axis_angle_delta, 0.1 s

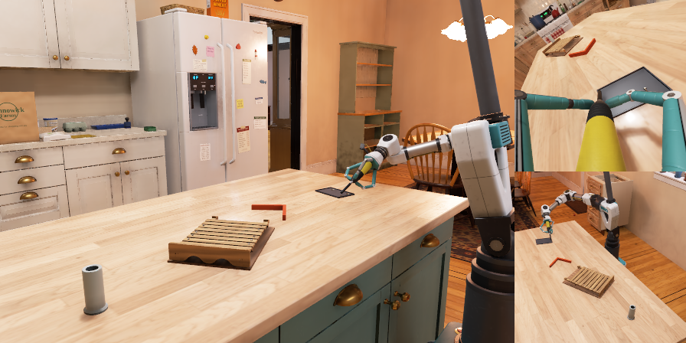R 608 -198 49, 22 83 -52, 40 -56 -72, 20, tips 0 -17 166, 15 7 166, -13 7 166. Base. Camera -199 1302 446, 65 -73 -20, -75 -66 -1

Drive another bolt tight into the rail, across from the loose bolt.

position: -0.3 0.0 0.1; rotation: -0.93 0.25 0.28 0.3; gripper: 0.5; thumb: 0.0 2.3 -1.6; index: -2.6 -1.9 -2.4; middle: 1.9 -1.2 -1.5
